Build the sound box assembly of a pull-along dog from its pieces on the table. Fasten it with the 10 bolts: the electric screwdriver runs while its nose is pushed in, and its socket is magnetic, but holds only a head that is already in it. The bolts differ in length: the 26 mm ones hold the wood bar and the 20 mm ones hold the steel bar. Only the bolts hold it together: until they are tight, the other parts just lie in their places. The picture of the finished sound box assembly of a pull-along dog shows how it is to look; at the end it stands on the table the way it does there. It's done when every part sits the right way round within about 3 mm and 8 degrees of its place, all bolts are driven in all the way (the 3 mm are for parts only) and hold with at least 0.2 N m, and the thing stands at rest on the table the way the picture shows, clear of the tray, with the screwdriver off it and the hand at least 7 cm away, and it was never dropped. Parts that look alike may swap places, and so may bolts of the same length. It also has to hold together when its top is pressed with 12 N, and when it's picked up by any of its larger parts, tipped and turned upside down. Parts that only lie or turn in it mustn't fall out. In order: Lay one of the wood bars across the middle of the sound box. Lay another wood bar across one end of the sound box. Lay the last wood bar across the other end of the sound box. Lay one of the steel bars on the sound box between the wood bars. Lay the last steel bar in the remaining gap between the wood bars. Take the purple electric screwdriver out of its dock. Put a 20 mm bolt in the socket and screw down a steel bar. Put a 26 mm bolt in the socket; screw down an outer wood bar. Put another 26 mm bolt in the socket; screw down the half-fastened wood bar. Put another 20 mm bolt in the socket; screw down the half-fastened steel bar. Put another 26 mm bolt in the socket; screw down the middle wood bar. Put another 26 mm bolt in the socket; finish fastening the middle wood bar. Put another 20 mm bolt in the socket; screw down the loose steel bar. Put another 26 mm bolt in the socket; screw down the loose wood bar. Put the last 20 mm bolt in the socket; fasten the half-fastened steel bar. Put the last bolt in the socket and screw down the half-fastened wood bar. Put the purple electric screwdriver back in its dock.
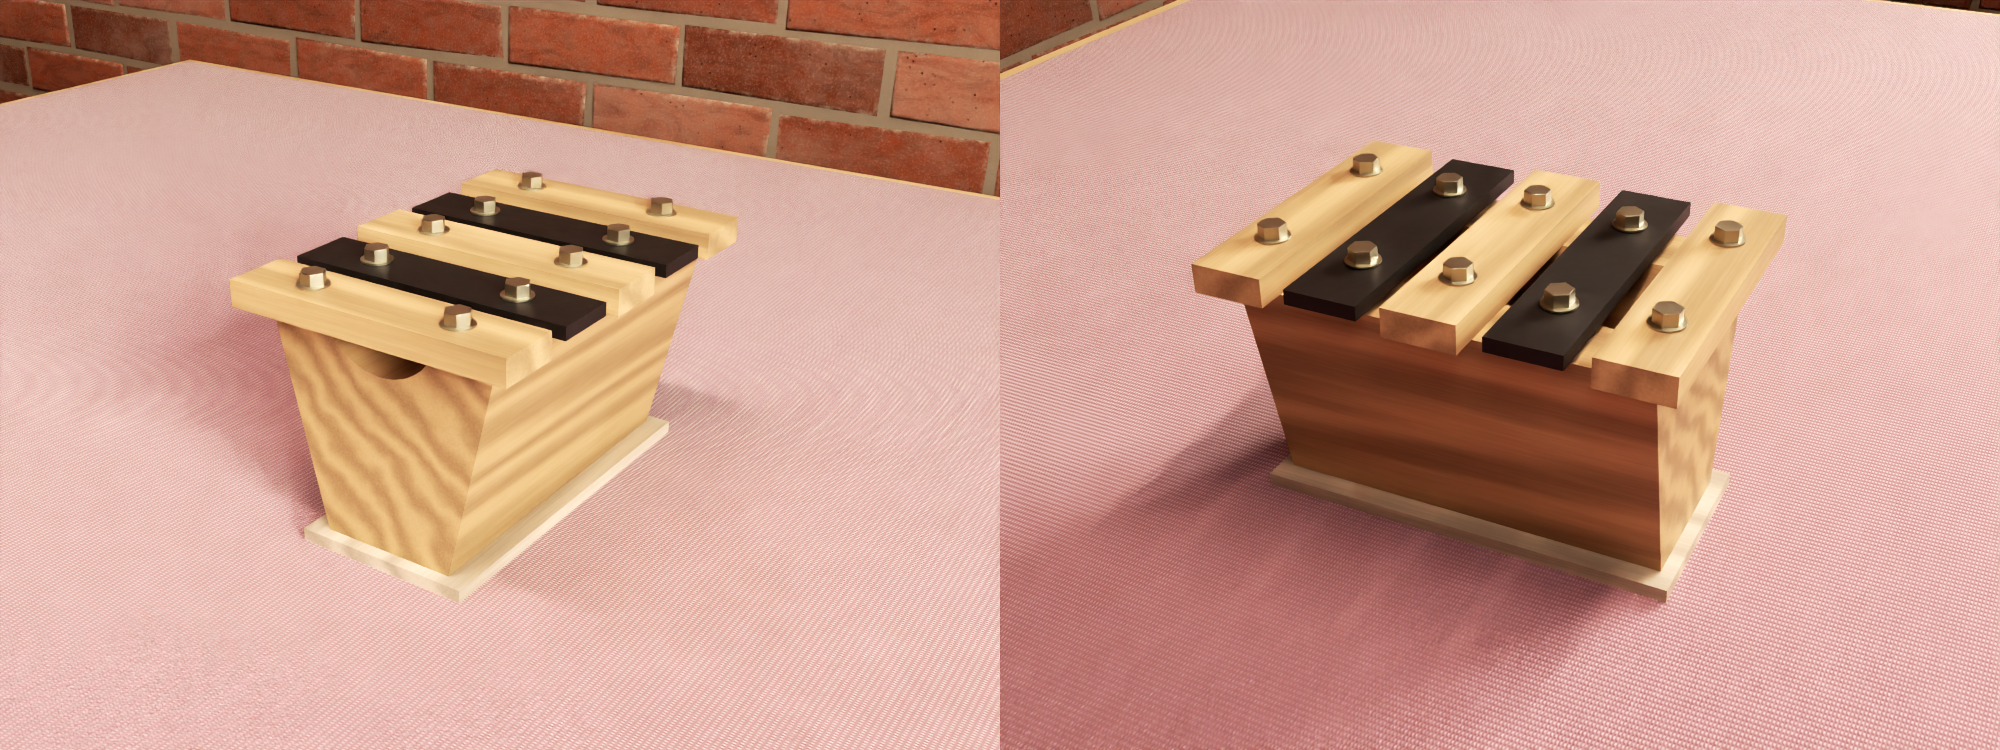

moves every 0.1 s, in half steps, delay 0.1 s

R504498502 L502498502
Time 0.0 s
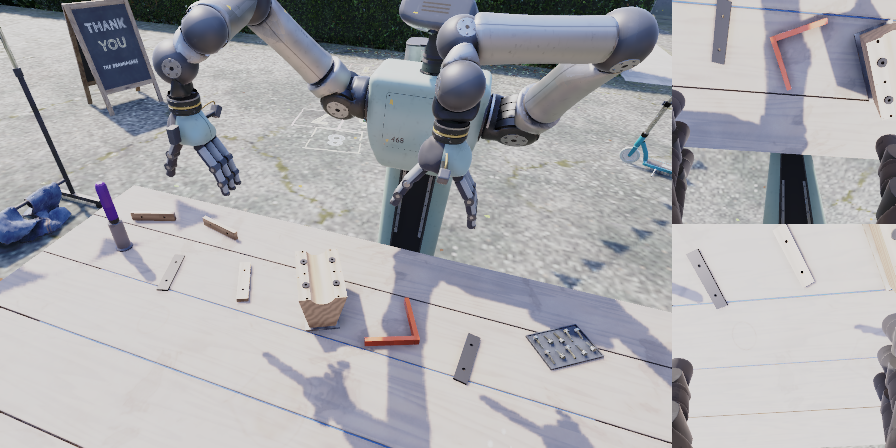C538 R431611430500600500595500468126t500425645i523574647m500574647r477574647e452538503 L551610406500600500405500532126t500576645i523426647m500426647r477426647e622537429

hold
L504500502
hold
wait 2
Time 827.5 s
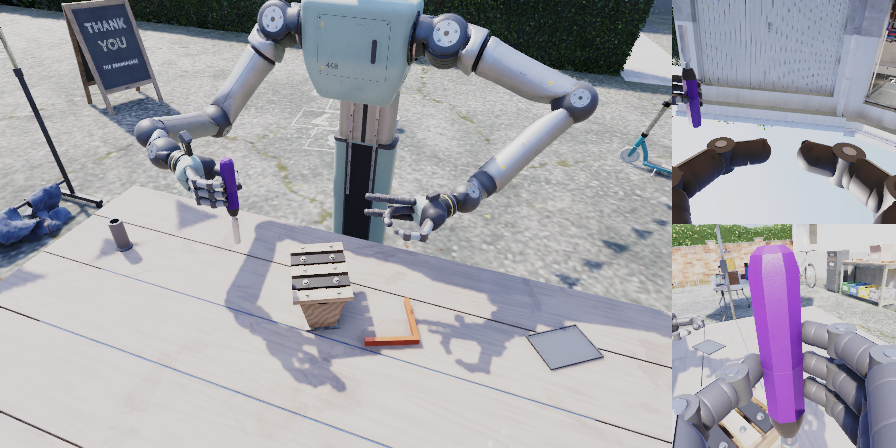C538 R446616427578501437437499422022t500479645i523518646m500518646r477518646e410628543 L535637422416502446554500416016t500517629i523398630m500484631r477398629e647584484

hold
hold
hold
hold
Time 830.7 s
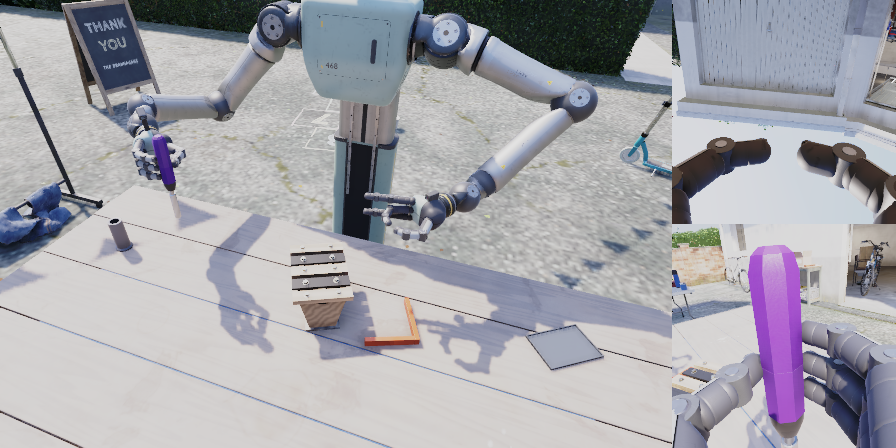C538 R401616452551501414414499449022t500479645i523518646m500518646r477518646e406628574 L535636423416502447553500415016t500517629i523398630m500484631r477398629e647584484

R410496552500522500500
R412500552500520500500
R412502554498520500500
R414508554498522500500
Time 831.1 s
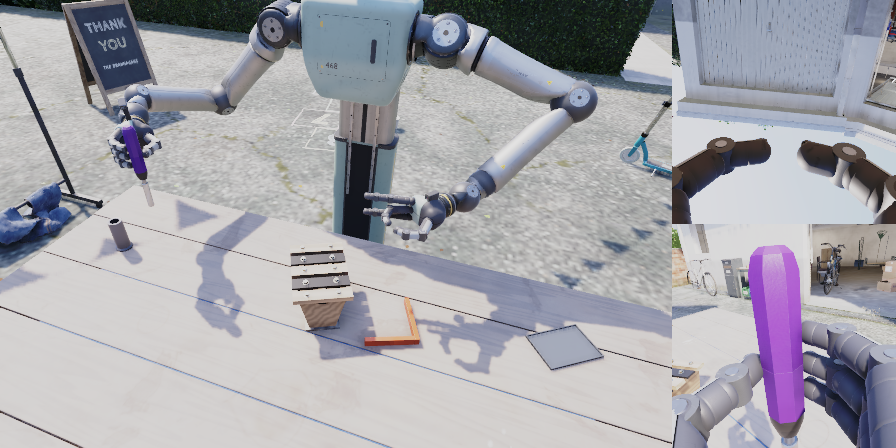C538 R381616463536501407407499464022t500479645i523518646m500518646r477518646e406626583 L534636423415502447553500415016t500517629i523398630m500484631r477398629e647584484

R418518552500522500500
R420526548500520500500
R420532544500520500500
R420536542500520500500
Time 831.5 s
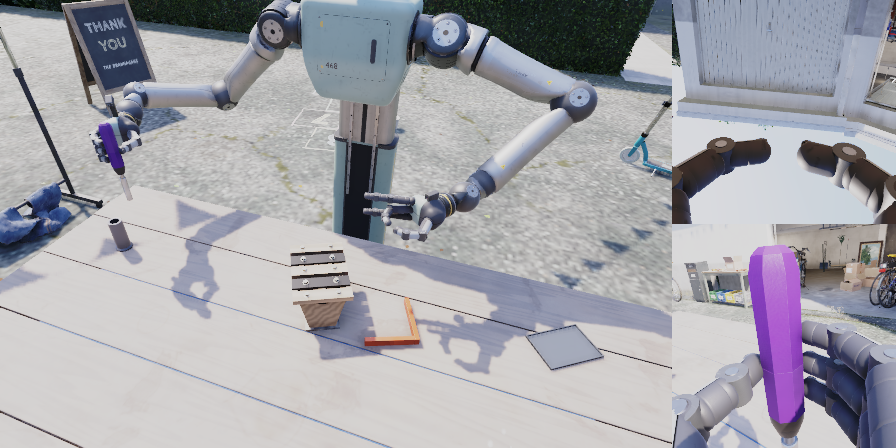C538 R361620474521500402402499479022t500479645i523518646m500518646r477518646e407624589 L534636423416502447553500415016t500517629i523398630m500484631r477398629e647584484

R422534545500520500500
R430528543500518500500
R444526538500514500500
R461518528500510500500
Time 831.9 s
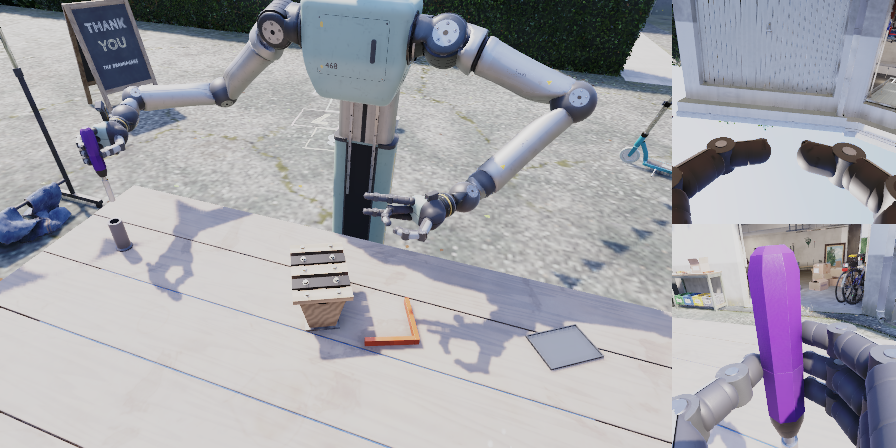C538 R344628483507500400400499493022t500479645i523518646m500518646r477518646e406622591 L534636423416502447553500415016t500517629i523398630m500484631r477398629e647584484

R479506515500506502500
R494500508i500483494
R500498504500502500500
R502496502
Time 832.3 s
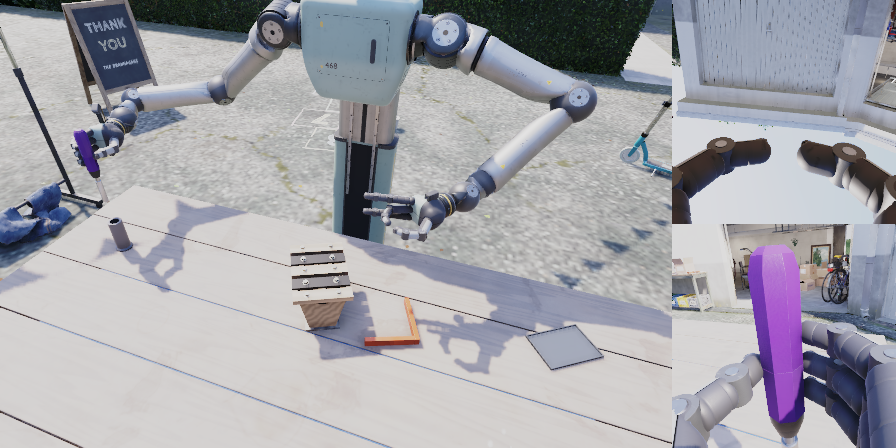C538 R338631487502500400400499498022t500479645i523518646m500518646r477518646e405621592 L534636423416502447553500416016t500517629i523398630m500484631r477398629e647584484

hold
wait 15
R504496498
R510498490
R517502481
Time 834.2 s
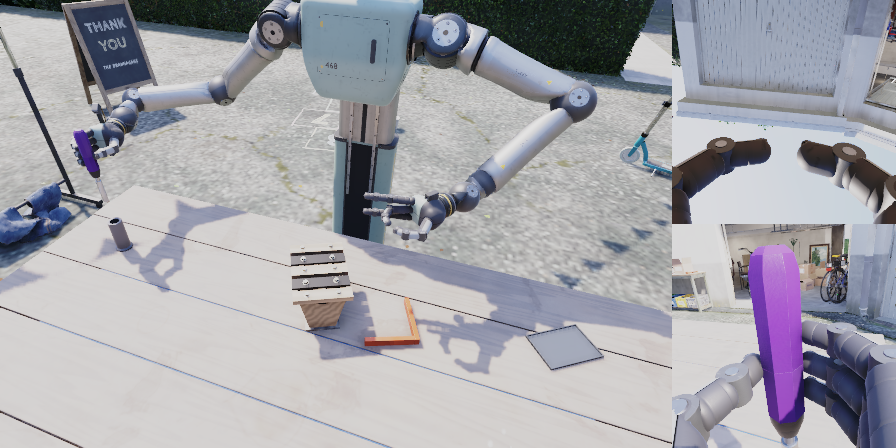C538 R338631487502500400400499498022t500479645i523518646m500518646r477518646e405622592 L534636423416502447553500416016t500517629i523398630m500484631r477398629e647584484

R523506471498500500500
R527508467
R527514471
R521520481
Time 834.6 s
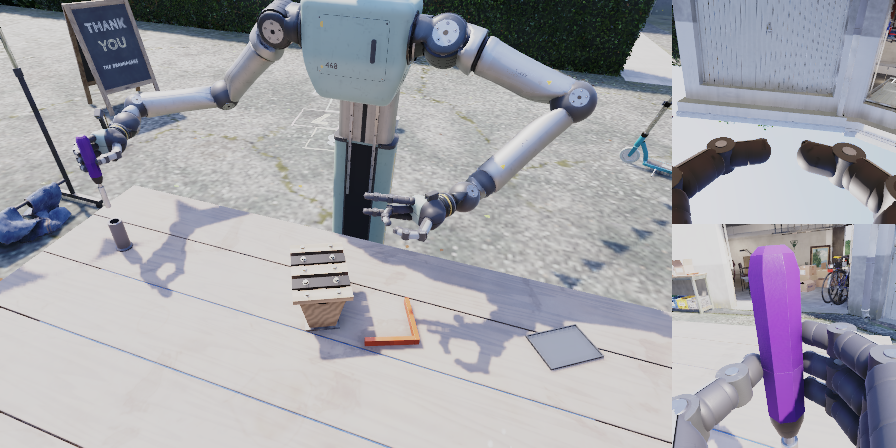C538 R342632481502499400400499498022t500479645i523518646m500518646r477518646e407625589 L534636423416502446554500416016t500517629i523398630m500484631r477398629e647584484

R515530487
R506534494
R502542500
R502548502i500483493
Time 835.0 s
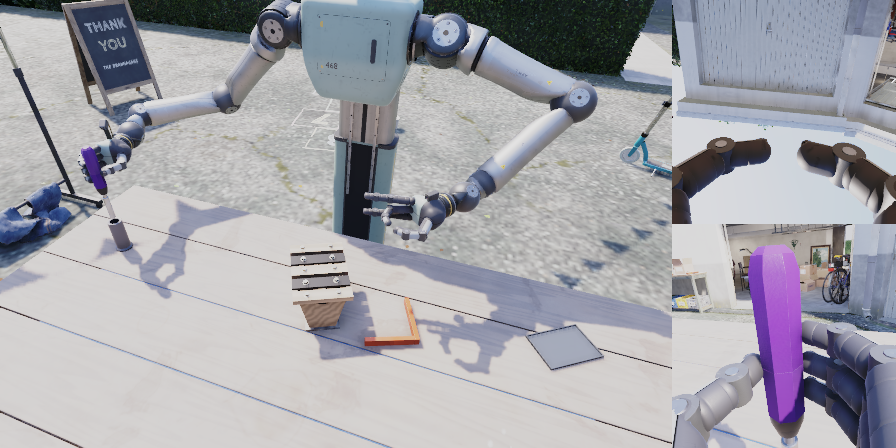C538 R345639477502499400400499498022t500479645i523518646m500518646r477518646e409627587 L534636423416502447553500416016t500517629i523398630m500484631r477398629e647584484

R502550502
R502554502
R500552502
R500550504
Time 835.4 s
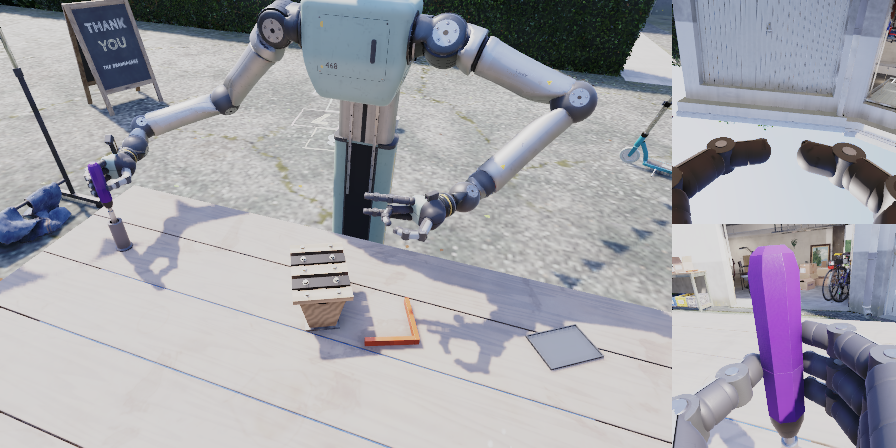C538 R345651477502499400400499498022t500479645i523518646m500518646r477518646e408627584 L534636423416502447553500416016t500517629i523398630m500484631r477398629e647584484

R502542504
R502534502
R500522500
R500510500
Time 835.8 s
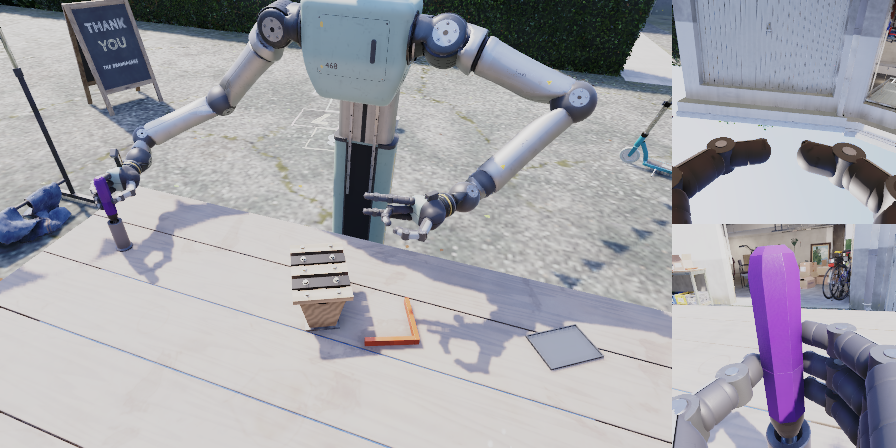C538 R345661478502499400400499498022t500479645i523518646m500518646r477518646e406626581 L534636423416502447553500416016t500517629i523398630m500484631r477398629e647584484

R502502500
hold
hold
hold
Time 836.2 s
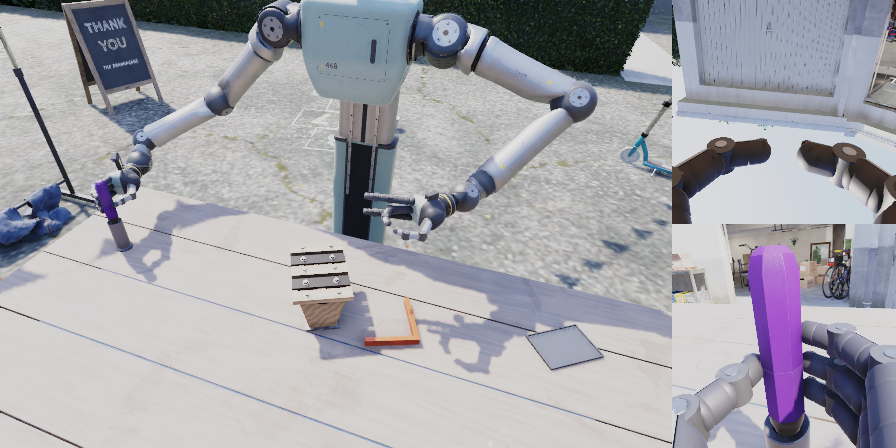C538 R344663477502499400400499498022t500479645i523518646m500518646r477518646e405626579 L534636423416502447553500416016t500517629i523398630m500484631r477398629e647584484

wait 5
Rt500527488i500485495m500485495r500485495
Rt500512496i500494498m500493498r500493498
Rt500499500i500500501m500501500r500501500
Ri500501500
Rm500501500r500501500
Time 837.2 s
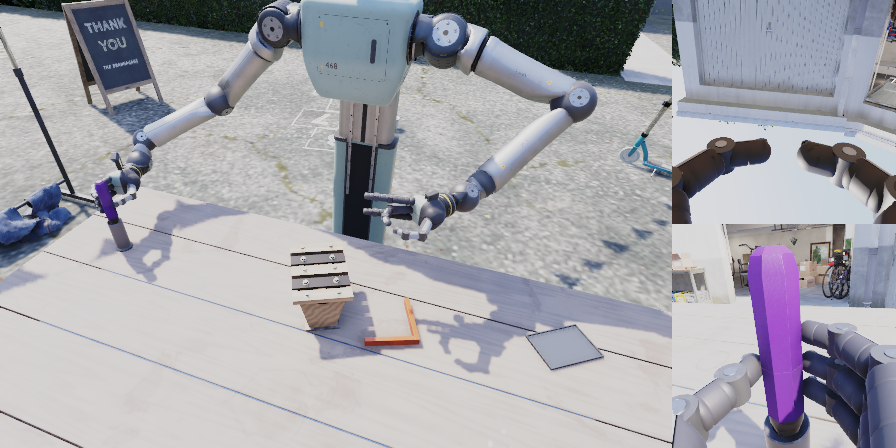C538 R344663477502499400400499498025t500477645i523519647m500519646r477519647e405626580 L534636423416502447553500416016t500517629i523398630m500484631r477398629e647584484

Rt500500499i500501500
Rt500499500i500502500m500502500r500502500
R504498502t500494500i500506500m500507500r500507500
Rt500490500i500510500m500511500r500510500
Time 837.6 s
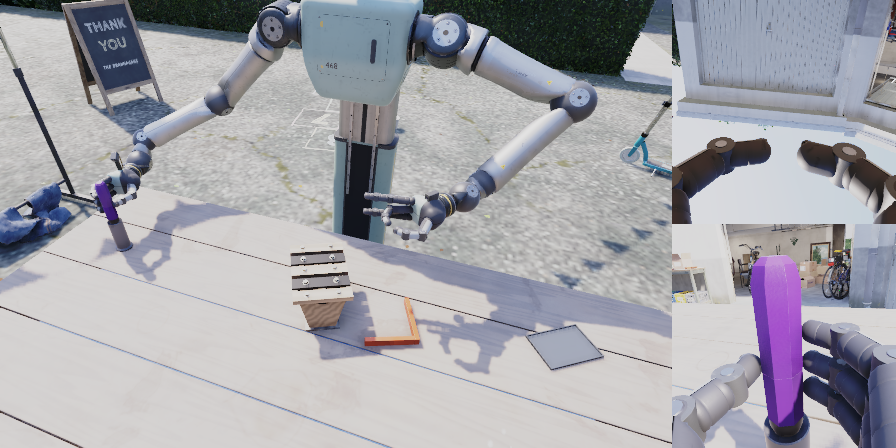C538 R344663477502499400400499498028t500475645i523521646m500521647r477521647e405626580 L534636423416502447553500416016t500517629i523398630m500484631r477398629e647584484

R502500502t500488500i500512500m500512500r500512500
Rt500488500i500512500m500512500r500512500
Rt500488500i500512500m500512500r500512500
Rt500489500i500511500m500511500r500512500
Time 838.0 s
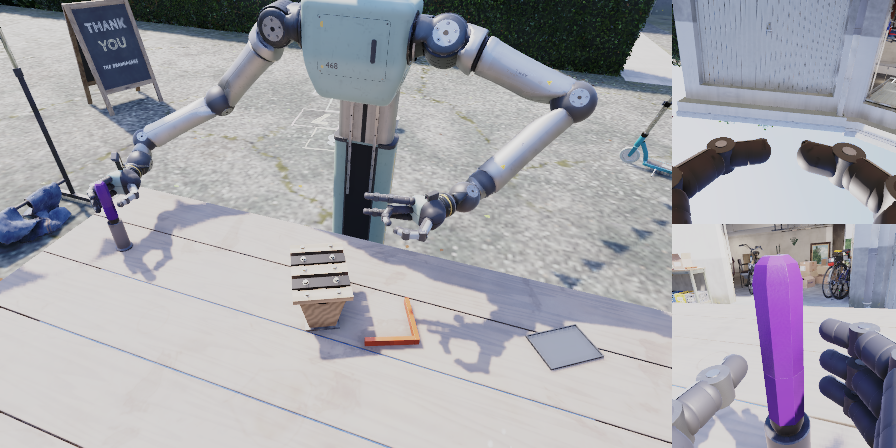C538 R345663477502499400400499498054t500463645i523534647m500534647r477534647e405626580 L534636423416502447553500416016t500517629i523398630m500484631r477398629e647584484

Ri500508500r500508500
Rt500496500
hold
hold
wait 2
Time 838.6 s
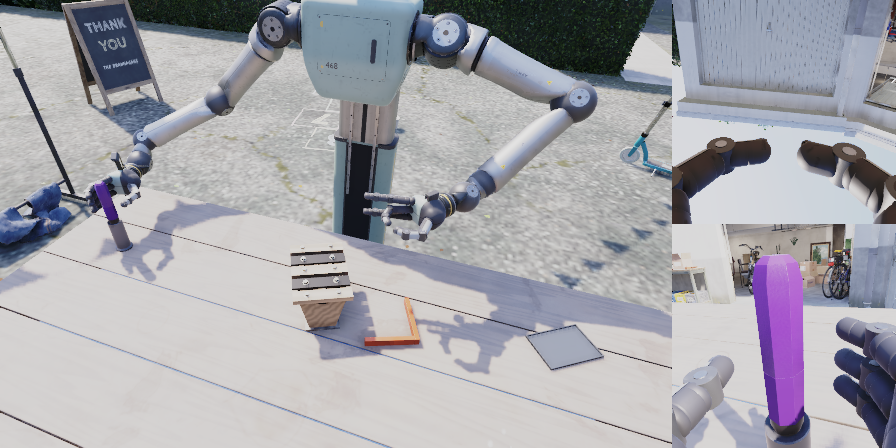C538 R345663477502499400400499498071t500455645i523544647m500543647r477543647e405626580 L534636423416502447553500416016t500517629i523398630m500484631r477398629e647584484

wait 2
R502498502
R502498506
R501496514
R503494526
R502494542
R502492556
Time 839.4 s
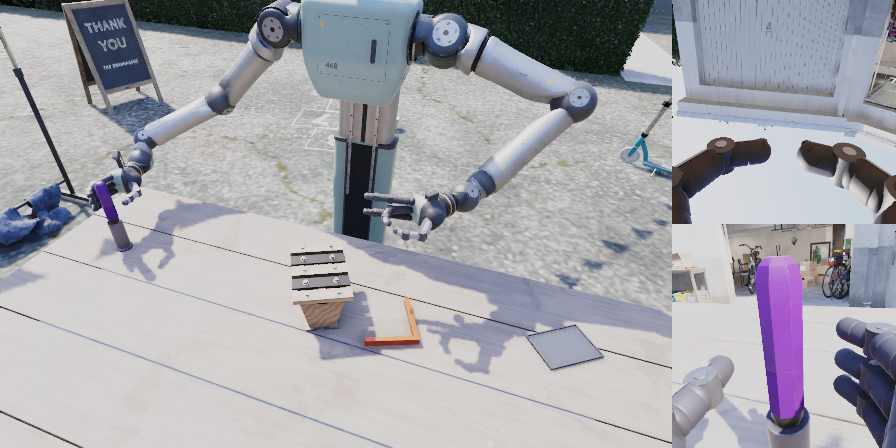C538 R345662480502499400400499498071t500455645i523544647m500543647r477543647e406626582 L534636423416502447553500416016t500517629i523398630m500484631r477398629e647584484

R501482562
R503474560
R502458554
R502442546
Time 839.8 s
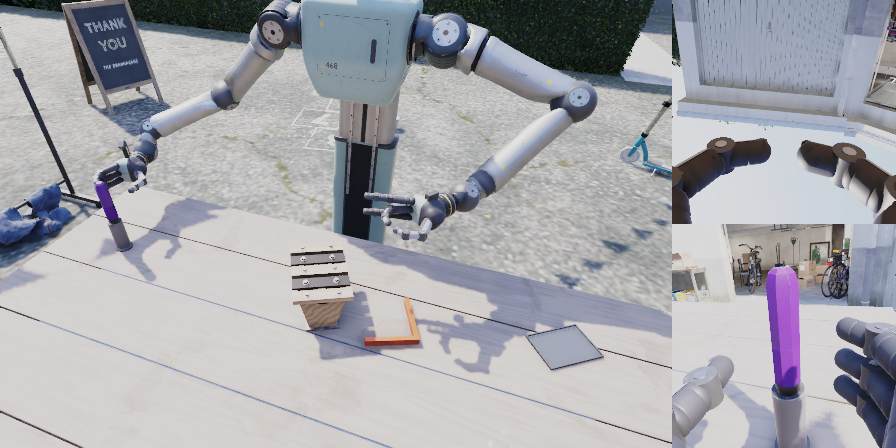C538 R345659493501500400400499499071t500455645i523544647m500543647r477543647e408625591 L534636423416502447553500415016t500517629i523398630m500484631r477398629e647584484

R500434536
R499438526
R497454516
R500474510
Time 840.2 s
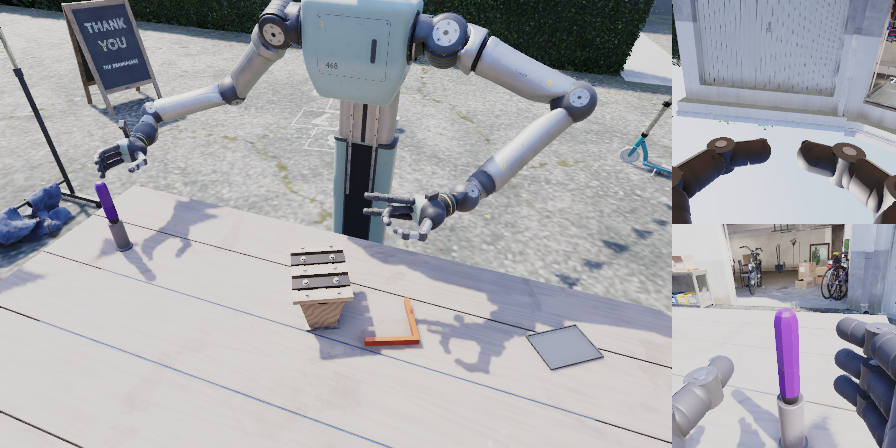C538 R345647501501500400400499499071t500455645i523544647m500543647r477543647e412624599 L534636423416502447553500416016t500517629i523398630m500484631r477398629e647584484

R500488506
hold
hold
hold
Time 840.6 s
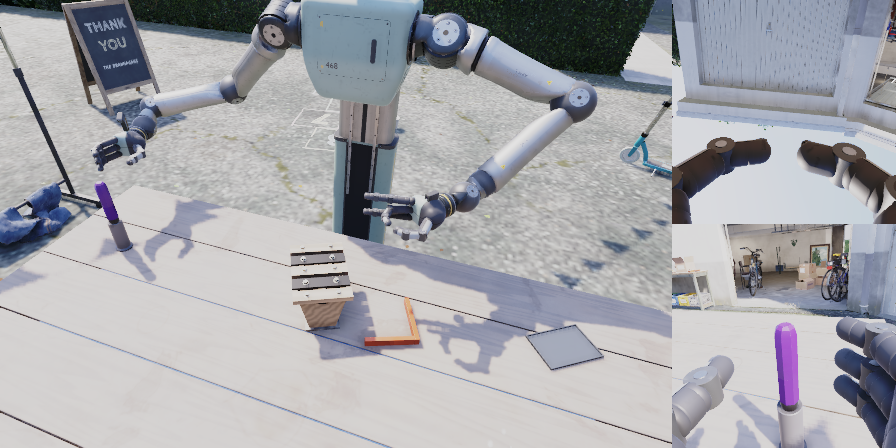C538 R344643502502499400400499498071t500455645i523544647m500543647r477543647e412623600 L534636423416502447553500416016t500517629i523398630m500484631r477398629e647584484

hold
hold
hold
hold
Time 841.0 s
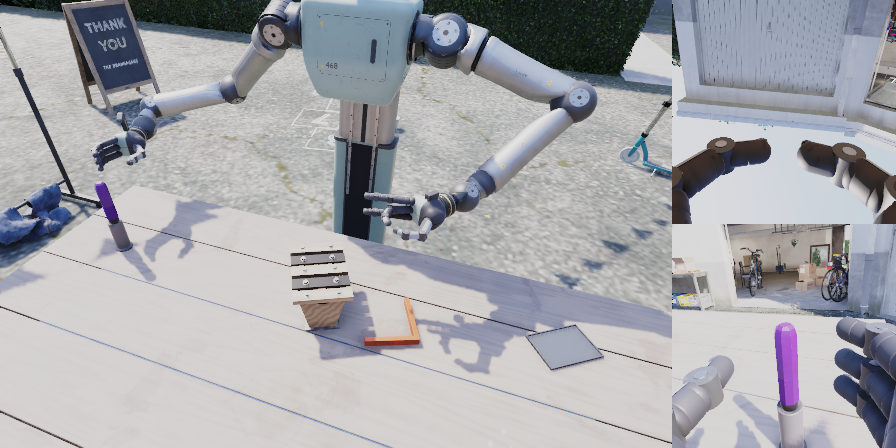C538 R344643502502499400400499498071t500455645i523544647m500543647r477543647e412623600 L534636423416502447553500416016t500517629i523398630m500484631r477398629e647584484

hold
hold
hold
hold
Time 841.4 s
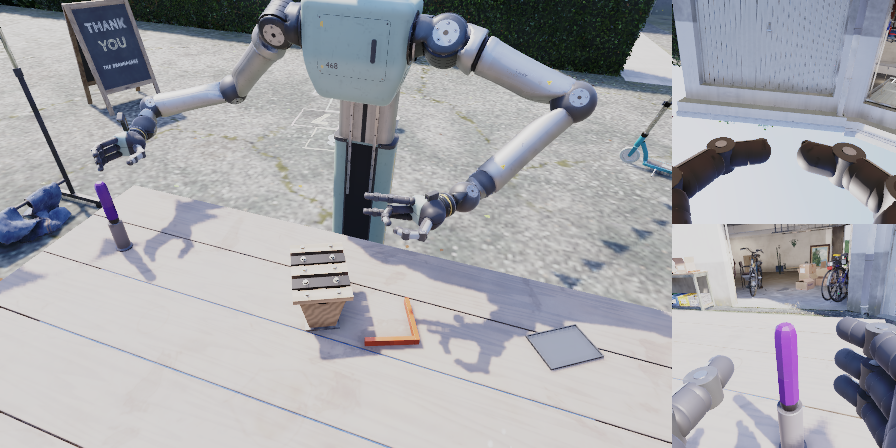C538 R344643502502499400400499498071t500455645i523544647m500543647r477543647e412623600 L534636423416502447553500416016t500517629i523398630m500484631r477398629e647584484

done
